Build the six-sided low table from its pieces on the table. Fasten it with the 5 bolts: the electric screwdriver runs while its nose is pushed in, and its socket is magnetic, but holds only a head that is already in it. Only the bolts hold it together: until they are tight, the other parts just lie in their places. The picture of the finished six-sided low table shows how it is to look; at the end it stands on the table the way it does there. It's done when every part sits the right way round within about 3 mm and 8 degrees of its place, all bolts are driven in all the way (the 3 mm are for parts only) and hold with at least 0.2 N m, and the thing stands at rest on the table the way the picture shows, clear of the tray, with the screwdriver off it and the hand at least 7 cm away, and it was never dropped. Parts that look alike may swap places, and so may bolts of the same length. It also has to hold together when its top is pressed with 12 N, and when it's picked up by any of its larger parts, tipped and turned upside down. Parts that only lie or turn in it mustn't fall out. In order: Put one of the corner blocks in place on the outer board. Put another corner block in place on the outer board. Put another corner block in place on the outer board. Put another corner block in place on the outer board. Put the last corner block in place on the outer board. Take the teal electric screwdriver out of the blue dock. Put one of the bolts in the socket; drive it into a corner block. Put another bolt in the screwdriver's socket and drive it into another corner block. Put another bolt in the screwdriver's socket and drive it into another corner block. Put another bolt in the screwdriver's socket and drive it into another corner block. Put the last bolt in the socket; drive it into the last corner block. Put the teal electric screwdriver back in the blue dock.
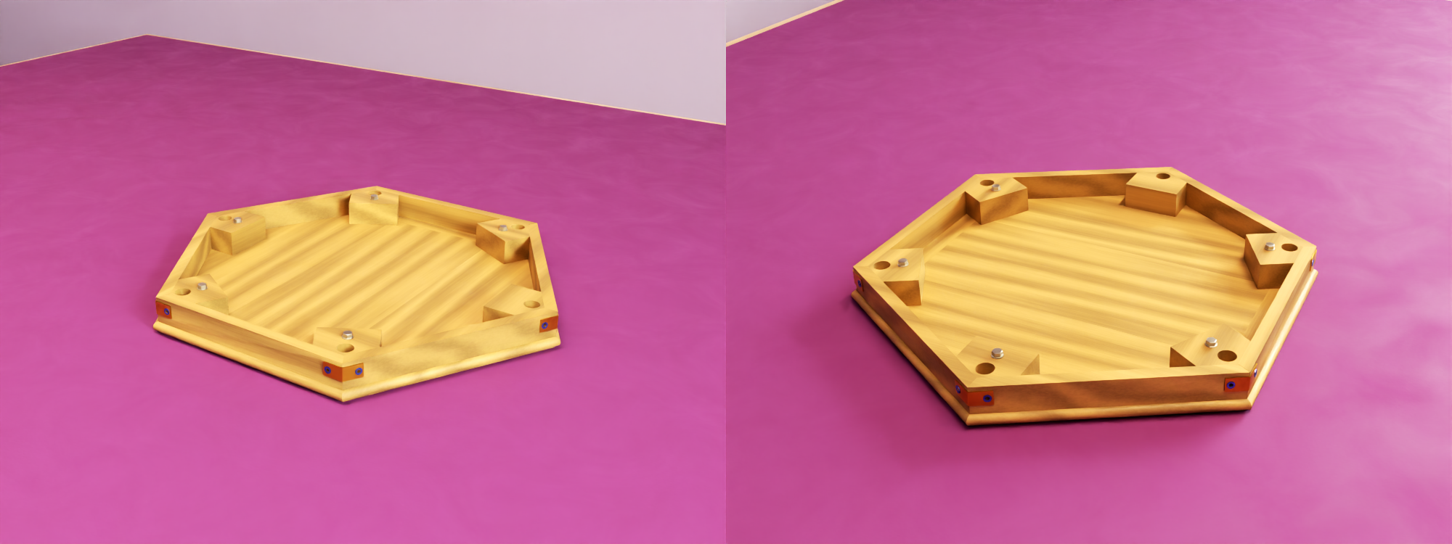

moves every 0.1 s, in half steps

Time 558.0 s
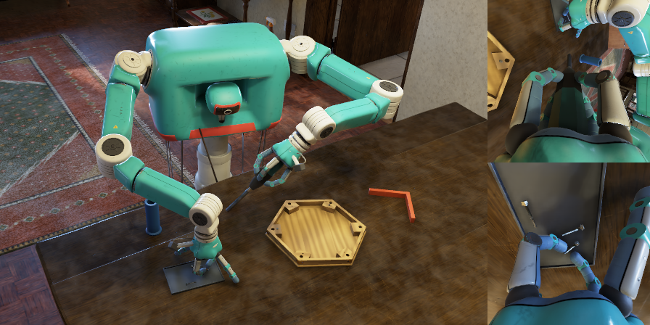C536 R480779504500600500550500587011t500488611i596500609m500512611r404500609e417709537 L516725540433572481464447423026t500520621i519500622m500480622r480500622e607692597

L488492499i460497466r541497466
Li460497466r541497466
Li460497466r541497466
L499496502i460497466r541497466
R499498502 Li460497466r541497466
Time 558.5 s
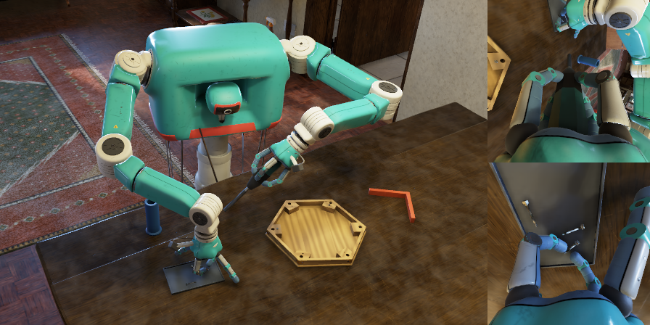C536 R480779504500600500550500587011t500488611i596500609m500512611r404500609e417709537 L515725540433571481465447423026t500520621i519500622m500480622r480500622e606693597

R499500502 Li460497466r541497466
R499502502 Li460497466r541497466
R499502502 Li460497466r541497466
R499502502 Li460497466r541497466
R499502502 Li460497466r541497466
